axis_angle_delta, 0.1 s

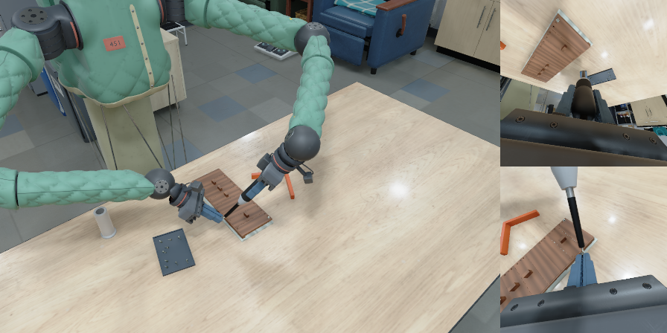R 738 -59 828, 47 57 -67, 76 -64 -1, 2. L 818 19 956, -42 -42 -81, 54 -83 14, 32. Base. Camera 1422 -450 1693, -61 46 -65, 62 78 -2

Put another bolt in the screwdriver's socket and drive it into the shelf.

right position: 0.2 0.2 0.4; rotation: 0.67 -0.74 0.06 0.8; gripper: 0.0
left position: -0.3 -0.3 -0.6; rotation: -0.58 0.07 -0.81 1.8; gripper: 0.0
base: 0.0 0.0 0.0
